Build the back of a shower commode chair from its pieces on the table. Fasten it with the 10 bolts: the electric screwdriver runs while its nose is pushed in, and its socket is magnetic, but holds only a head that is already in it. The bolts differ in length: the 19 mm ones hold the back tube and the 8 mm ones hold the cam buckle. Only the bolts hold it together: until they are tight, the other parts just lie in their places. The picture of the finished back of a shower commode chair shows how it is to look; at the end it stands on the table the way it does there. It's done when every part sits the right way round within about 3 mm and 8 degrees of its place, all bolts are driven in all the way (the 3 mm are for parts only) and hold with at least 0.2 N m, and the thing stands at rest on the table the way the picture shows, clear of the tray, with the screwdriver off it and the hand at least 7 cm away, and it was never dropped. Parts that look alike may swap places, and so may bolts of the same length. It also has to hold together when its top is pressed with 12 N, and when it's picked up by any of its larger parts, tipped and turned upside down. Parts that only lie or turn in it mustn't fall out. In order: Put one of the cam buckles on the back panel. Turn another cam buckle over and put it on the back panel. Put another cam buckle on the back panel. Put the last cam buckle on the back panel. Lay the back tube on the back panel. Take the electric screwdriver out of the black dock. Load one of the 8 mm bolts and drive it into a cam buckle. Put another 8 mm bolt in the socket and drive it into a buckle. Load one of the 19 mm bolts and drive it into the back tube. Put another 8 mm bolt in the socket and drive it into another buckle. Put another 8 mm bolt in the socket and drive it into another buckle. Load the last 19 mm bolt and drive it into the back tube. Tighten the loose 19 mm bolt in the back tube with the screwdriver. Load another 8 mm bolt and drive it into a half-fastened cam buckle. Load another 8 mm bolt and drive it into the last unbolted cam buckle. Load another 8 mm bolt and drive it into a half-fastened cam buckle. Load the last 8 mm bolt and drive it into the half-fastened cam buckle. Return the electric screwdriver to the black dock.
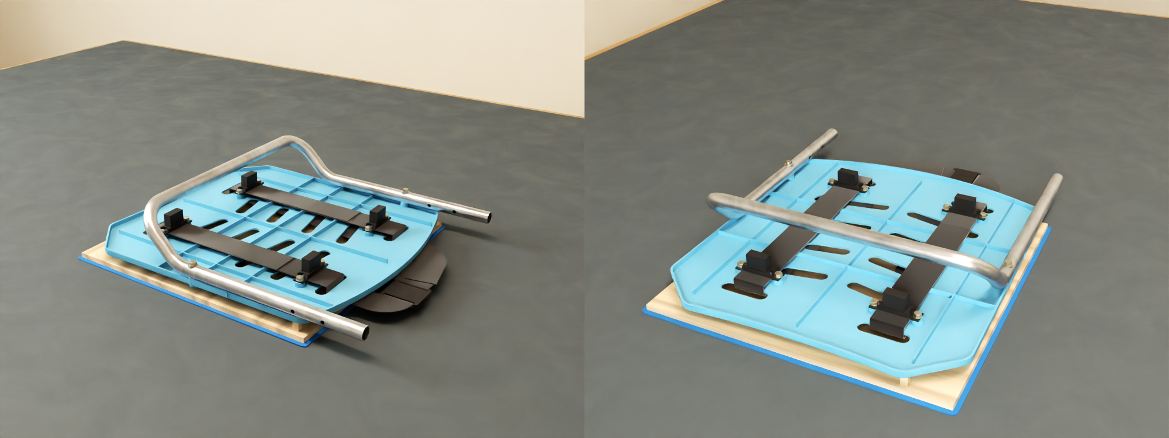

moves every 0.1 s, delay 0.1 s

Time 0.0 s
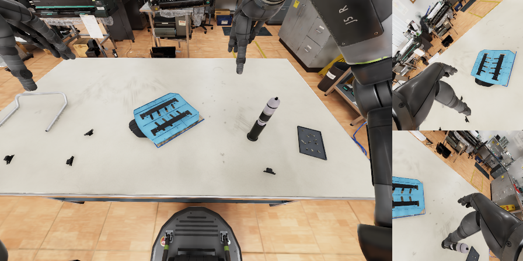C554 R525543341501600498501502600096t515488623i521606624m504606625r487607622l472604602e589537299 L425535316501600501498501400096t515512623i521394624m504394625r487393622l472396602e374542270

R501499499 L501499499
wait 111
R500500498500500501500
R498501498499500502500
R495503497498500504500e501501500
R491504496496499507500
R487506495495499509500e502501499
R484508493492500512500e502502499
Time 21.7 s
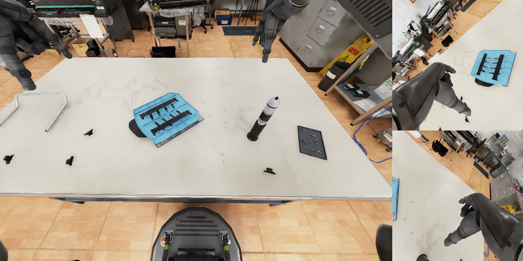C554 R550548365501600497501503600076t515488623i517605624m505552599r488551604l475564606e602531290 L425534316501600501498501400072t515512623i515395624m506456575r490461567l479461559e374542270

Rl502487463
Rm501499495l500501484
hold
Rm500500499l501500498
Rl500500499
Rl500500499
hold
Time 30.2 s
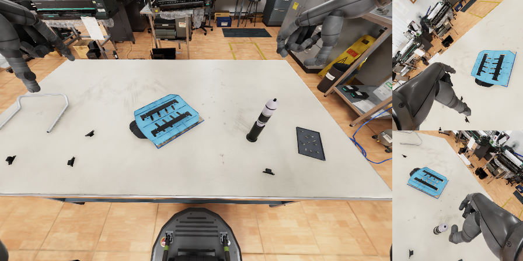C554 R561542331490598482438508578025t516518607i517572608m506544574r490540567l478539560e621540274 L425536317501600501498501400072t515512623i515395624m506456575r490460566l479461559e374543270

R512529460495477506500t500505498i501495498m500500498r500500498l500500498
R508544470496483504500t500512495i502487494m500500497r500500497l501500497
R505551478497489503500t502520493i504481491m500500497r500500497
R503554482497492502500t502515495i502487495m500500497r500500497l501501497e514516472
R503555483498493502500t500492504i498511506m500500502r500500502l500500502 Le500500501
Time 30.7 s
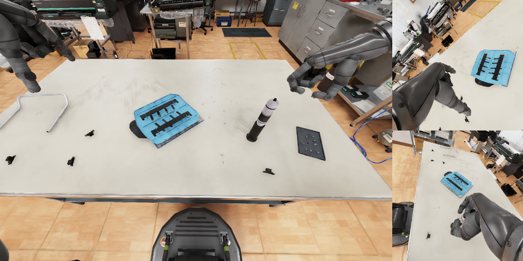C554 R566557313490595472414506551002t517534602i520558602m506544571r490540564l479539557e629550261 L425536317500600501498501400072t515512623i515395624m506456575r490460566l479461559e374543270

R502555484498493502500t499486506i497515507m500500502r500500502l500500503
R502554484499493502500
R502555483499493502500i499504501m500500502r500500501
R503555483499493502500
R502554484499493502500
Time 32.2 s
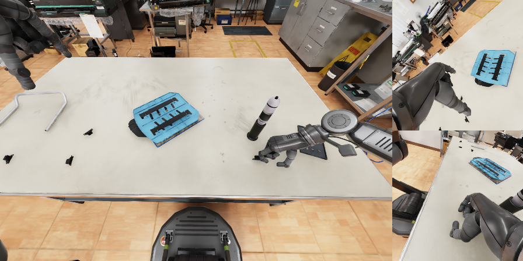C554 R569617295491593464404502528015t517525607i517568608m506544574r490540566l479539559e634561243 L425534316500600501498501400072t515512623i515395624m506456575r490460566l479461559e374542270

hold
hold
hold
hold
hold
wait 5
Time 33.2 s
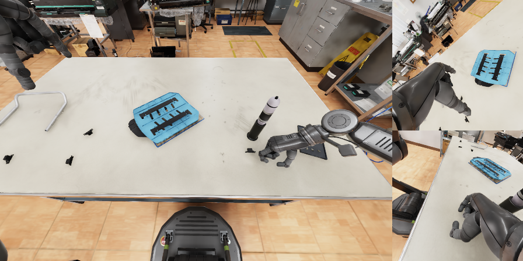C554 R569617295491593464404502528015t517525607i517568608m506544574r490540566l479539559e634561243 L425534316500600501498501400072t515512623i515395624m506456575r490460566l479461559e374542270

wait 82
R499498501501500500500
R495495505507498499500e500495501
R491491510514496497500
R486488516522494496500
R482489521528493495500
R480491523531492495500
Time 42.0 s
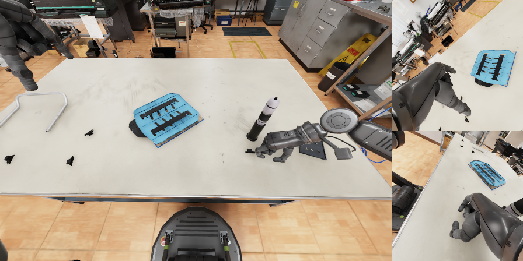C554 R564615303498599488402500522015t517525607i517568608m506544574r490540566l479539559e634560244 L425535317500600501498501400072t515512623i515395624m506456575r490460566l479461559e374542270

R480494523532492495500
R481499523532492495500
R482502523531492495500
R484504520526493495500
R488504514520495497500
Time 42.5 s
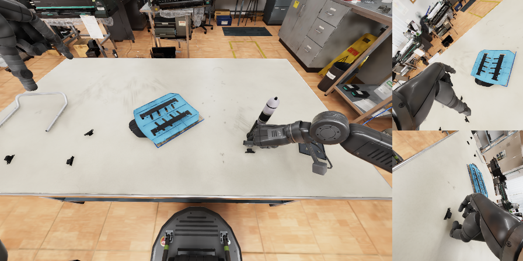C554 R557615315504594533400501510015t517525607i517568608m506544574r490540566l479539559e634561245 L425535316500600501498501400072t515512623i515395624m506456575r490460566l479461559e374542270

R493503508512497498500
hold
hold
hold
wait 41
R500506496500499500500
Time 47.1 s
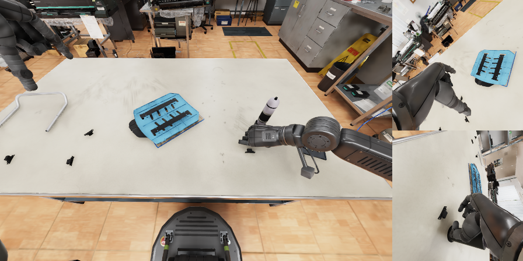C554 R555616319505589546400502507015t517525607i517568608m506544574r490540566l479539559e633563246 L425535316500600501498501400072t515512623i515395624m506456575r490460566l479461559e374542270

R501516492500498500500
R502521491500497500500
R502519494
R501513497
R500507499
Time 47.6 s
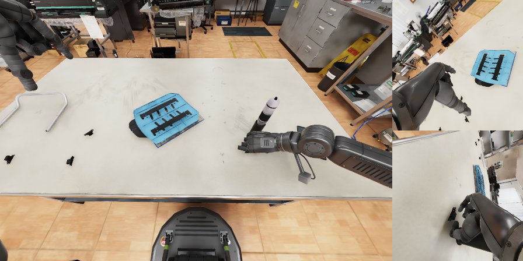C554 R555623316504589546400502504015t517525607i517568608m506544574r490540566l479539559e634564245 L425534316500600501498501400072t515512623i515395624m506456575r490460566l479461559e374542270

R500502500
hold
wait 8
R500500499
R500501499t500505500i500495500
hold
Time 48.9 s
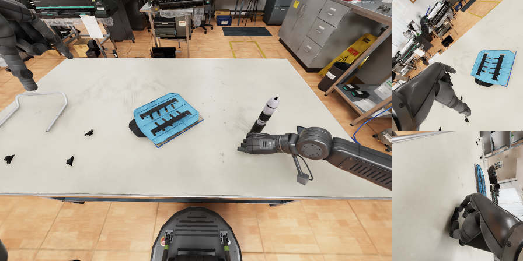C554 R555624317504589546400502504015t517526607i517568608m506544574r490540566l479539559e634564245 L425535316500600501498501400072t515512623i515395624m506456575r490460566l479461559e374542270

Ri500495500
Rt500502500i500495500
Ri500495500
Rt500502500i500495500
Rt500499500i500499500
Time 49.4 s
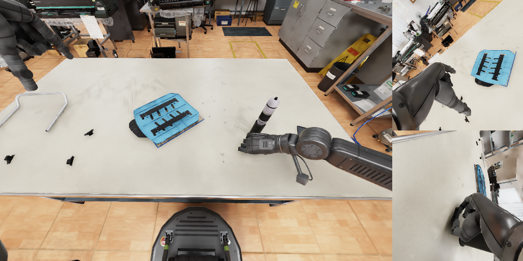C554 R555624317504589546400502504007t517531607i518561608m507544574r490540566l479539559e634564245 L425535316500600501498501400072t515512623i515395624m506456575r490460566l479461559e374542270

Rt501501498i501498498m500500498r500501499l500500499
Rm500500497r500500497l500500497
Rt500503498i500497499m500500497
R500498499t500503499m500500497r500500497l501500497
R500496499t500502500m500500497r500500497
R500493500m500500497l500501498
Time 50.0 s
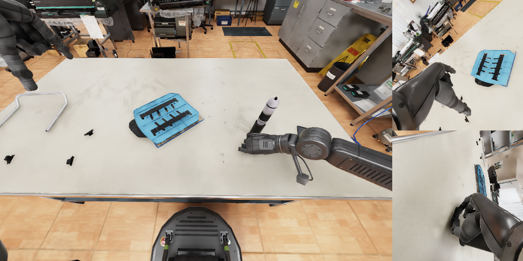C554 R555624316504589546400502504005t518532606i518561608m507544569r491540561l479539556e634564245 L425535316500600501498501400072t515512623i515395624m506456575r490460566l479461559e374542270

R500490500m500500497r499501498
R500491500l500501499
Rl500501499
Rr500501499
hold
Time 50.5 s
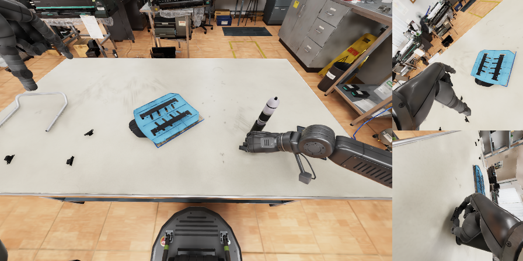C554 R555622317504589546400502504005t518532606i518561608m507544567r490541559l478541554e634563245 L425534316500600501498501400072t515512623i515395624m506456575r490460566l479461559e374542270

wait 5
R496498499500503500500
R489495499500509500500
R479493499499517500500
R471491499500524500500
R466491500500528500500i501496499
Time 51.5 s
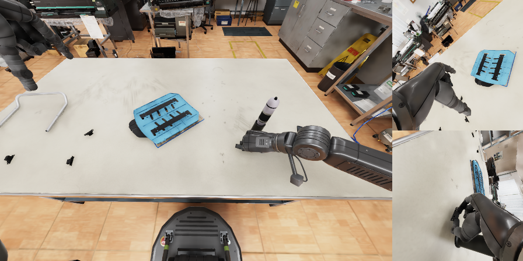C554 R549620316513589544402503522005t518532606i518561608m507544567r490541559l478541554e632567250 L425534316500600501498501400072t515512623i515395624m506456575r490460566l479461559e374542270

R465492501501530500500
R464495501501531500500t499501499
R464498501501532500500
R465501501501532500500
R465505501500531500500i500497498e435539546
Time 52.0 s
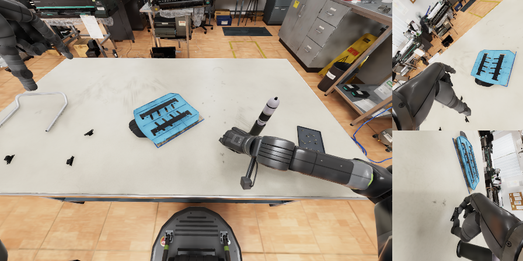C554 R535618316530589535421502562005t517532606i518560608m507544567r490541559l478541554e619583266 L425535316500600501498501400072t515512623i515395624m506456575r490460566l479461559e374542270

R467507501500529500500
R470510501500526499500
R479511500500519499500
R489509499
R498507499
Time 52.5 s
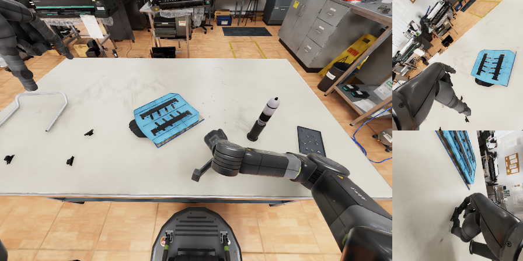C554 R522623316541589520453502588005t517532606i518560607m507544567r490541559l478541554e590599282 L425535316501600501498501400072t515512623i515395624m506456575r490460566l479461559e374542269

R502505499
Ri500498499
Rt501500500i500499500
Rt500499500i500501500
Rt500498500i500502500
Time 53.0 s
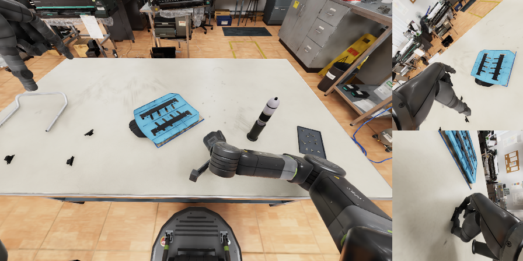C554 R522624316542589520453502588007t517531606i518562608m507544567r490541559l478541554e590599282 L425535316501600501498501400072t515512623i515395624m506456575r490460566l479461559e374542270

Rt500497500i500502500
Rt500497500i500503500
Rt500495501i499507500m500500503r500500502l500500502
Rt500497500i499508500m500500505r500500503
Ri499506500m500500506r500500504
Ri500501500l500500502
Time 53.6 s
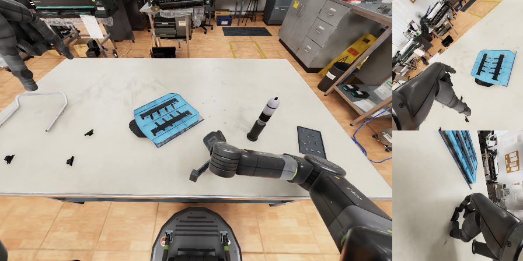C554 R522624316542589520453503588016t517526607i517570607m507544570r490541561l478541555e590599282 L425535316501600501498501400072t515512623i515395624m506456575r490460566l479461559e374542270

Ri500499500m500500502r500500502
Ri500498500m500500501r500500502l500500502
hold
Rl500499501
Rr500499501
Rl501499501
Rr500499501
hold
Rl500499501
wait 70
R501495499500500501500
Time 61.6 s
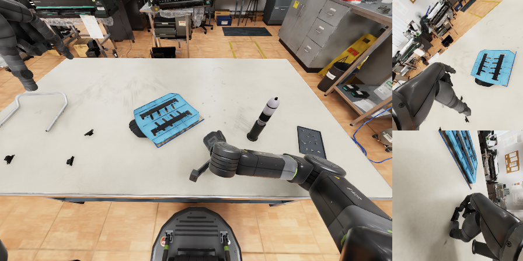C554 R522624316542589520453503588015t517526606i517569607m507544574r490540566l478539560e590599282 L425535316501600501498501400072t515512623i515395624m506456575r490460566l479461559e374542270

R501489499499500503500
R502483500496500509500
R503481501492501515500
R504486501489500521500
R505492501487500524500
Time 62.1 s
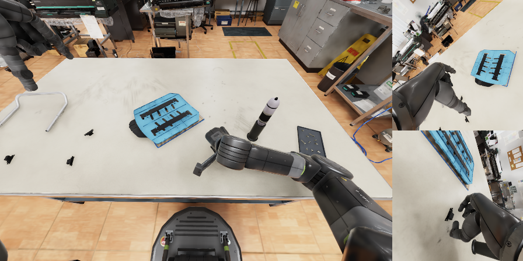C554 R521619316530595513453502588015t517526606i517569607m507544574r490540566l478539560e593598281 L425535316501600501498501400072t515512623i515395624m506456575r490460566l479461559e374542270

R506497501486500525500
R506498502486500526500e530498474
R505499502486500526500
R505498502486500526500
R504499501488500523500
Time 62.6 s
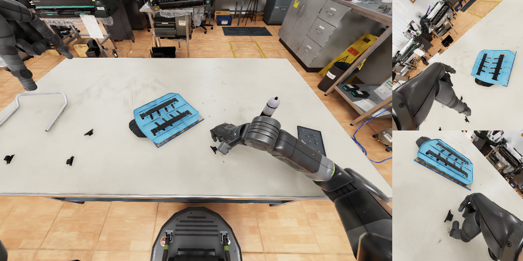C554 R521618316489599491452503587015t517526606i517569607m507544574r490540566l478539560e606598270 L425534316501600501498501400072t515512623i515395624m506456575r490460566l479461559e374542270

R504499501491500518500
R502500500495500511500
hold
hold
hold
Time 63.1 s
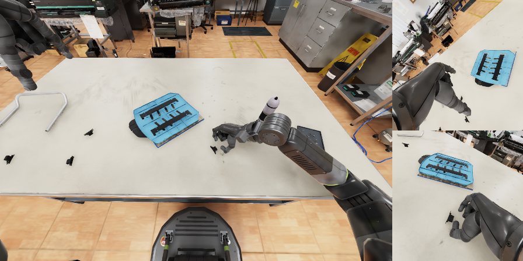C554 R521617316469593481451502587015t517526606i517569607m507544574r490540566l478539560e611598262 L425534316501600501498501400072t515512623i515395624m506456575r490460566l479461559e374542270

hold
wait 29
R498504498
R494511496
R492515495
R494514496
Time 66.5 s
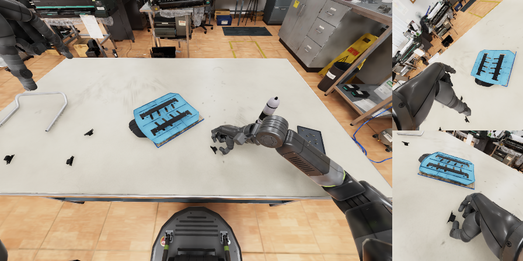C554 R519621315469593480451502587015t517526606i517569607m507544574r490540566l478539560e610600261 L425534316501600501498501400072t515512623i515395624m506456575r490460566l479461559e374542270

R498510498500500500500
R500506499
R500502499
R500500499
hold
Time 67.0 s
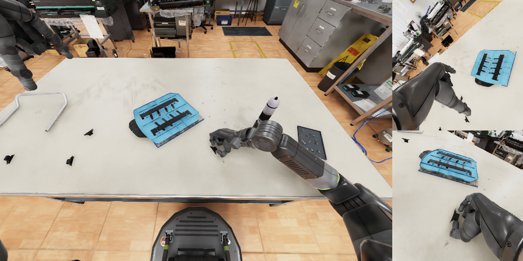C554 R519624315469593480451502587015t517526606i517569607m507544574r490540566l478539560e609601260 L425534316501600501498501400072t515512623i515395624m506456575r490460566l479461559e374542270

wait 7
R501500499
R500501499t500504500i500496500
Rt500505500
R500500499i500495500
Ri501495500
Ri501495500
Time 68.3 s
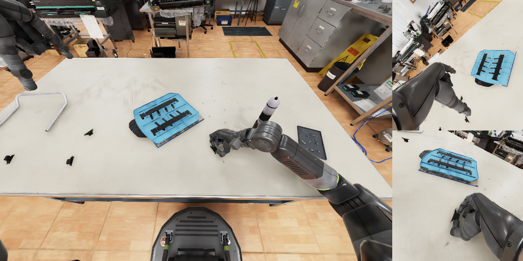C554 R519625315469593480451502587009t518530606i518564608m507544574r490540566l478539560e609602260 L425534316501600501498501400072t515512623i515395624m506456575r490460566l479461559e374542270

Rt500502500i501495500
Rt500499500i500499500
Rt500501499i500498499m500500499r500500498l501501498
Rm500500497r500500497
Rt500504499i500497499r500500497l501500497
R501498499m500500497r500500497l500500498
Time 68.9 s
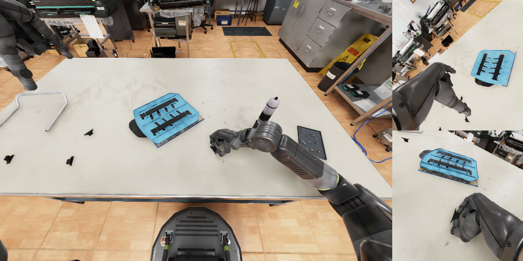C554 R519625315469593480451502587006t518531606i518560608m507544572r490540564l479540558e609602260 L425534316501600501498501400072t515512623i515395624m506456575r490460566l479461559e374542270

R501496499m500500497r500500497l500500498
R501493499i501496498m500500497l500500498
R500489499m500500497r500501498l500501498
R500486499t500502499
R500485499l500501499
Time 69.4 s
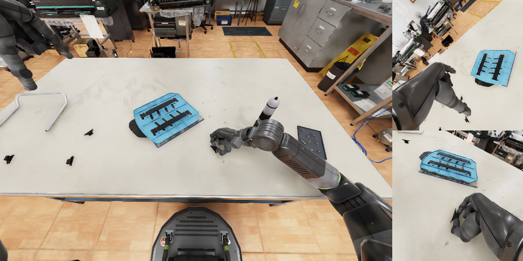C554 R519622315469593480451502587005t518532606i518561608m507544567r490540560l479540554e609601261 L425534316501600501498501400072t515512623i515395624m506456575r490460566l479461559e374542270

R501488499r500501499
hold
R501497499
hold
hold
hold
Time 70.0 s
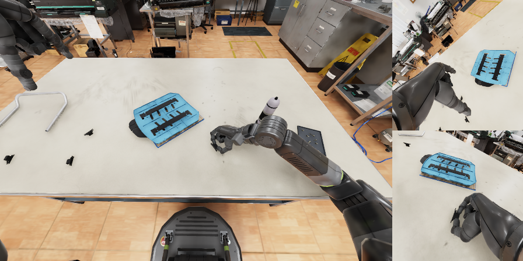C554 R519619315469593480451502587005t518532606i518560608m507544566r490542559l478541554e610600262 L425534316501600501498501400072t515512623i515395624m506456575r490460566l479461559e374542270

hold
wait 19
R500499499501499500500
R500498499505495499500
R499496499510491497500
R498495499516485495500
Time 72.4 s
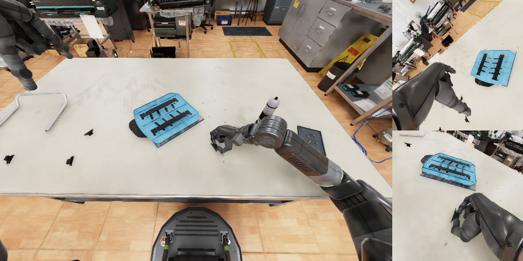C554 R519619315470594482448499585005t518532606i518560608m507544566r490542559l478541554e610599262 L425534316501600501498501400072t515512623i515395624m506456575r490460566l479461559e374542270

R498494498520480494500
R498495497522478494500
R498494498523477494500
R498495497524477494500
R499496498523478494500
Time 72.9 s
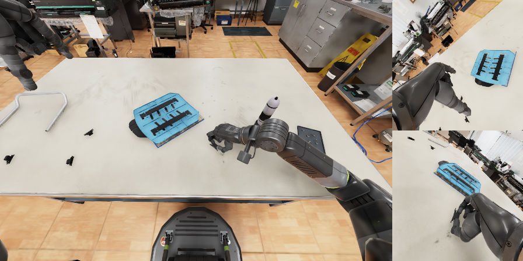C554 R518617316481598504425483564005t518532606i518560608m507544566r490542559l478541554e612597262 L425534316501600501498501400072t515512623i515395624m506456575r490460566l479461559e374542270

R499497497523478493500
R499497498523478493500
R499497498523477494500
R500497498523477494500
R500497498523477494500
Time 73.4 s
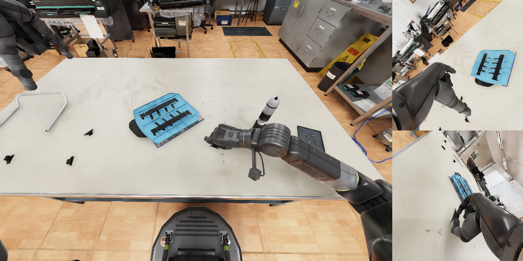C554 R518616317484593535406475524005t518532606i518560608m507544566r490542559l478541554e616593260 L425534316501600501498501400072t515512623i515395624m506456575r490460566l479461559e374542270

R500498498524477493500
R500499499523477493500
R500499499523478494500
R500499499523477494500
R501501499523478494500
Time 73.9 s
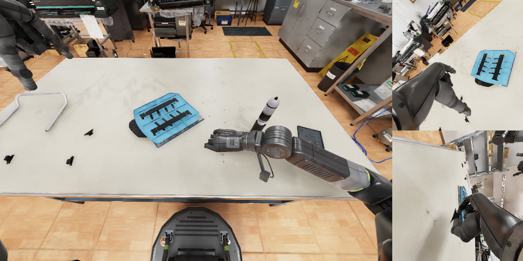C554 R517614318474575562404487476005t518532606i518560608m507544566r490542559l478541554e621586259 L425534316501600501498501400072t515512623i515395624m506456575r490460566l479461559e374542270

R501508500518482495500
R501515500513487496500
R500516499507493498500
R500513499
R500507498
